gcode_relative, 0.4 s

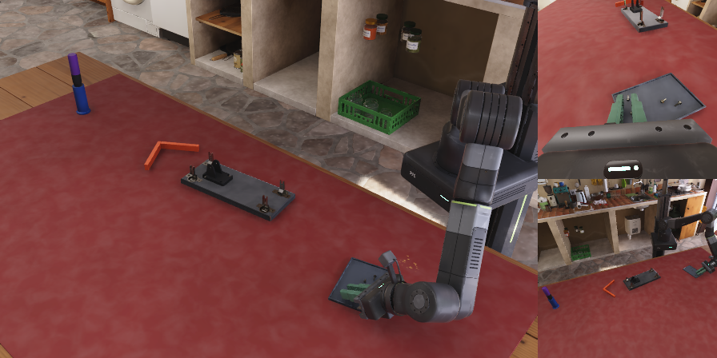R 589 203 26, 20 -82 -53, -97 -24 0, 13. Base. Camera 1177 883 971, -40 -71 -59, -87 49 0

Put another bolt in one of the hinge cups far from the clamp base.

G91 G1 X2.5 Y-9.5 Z-8.5
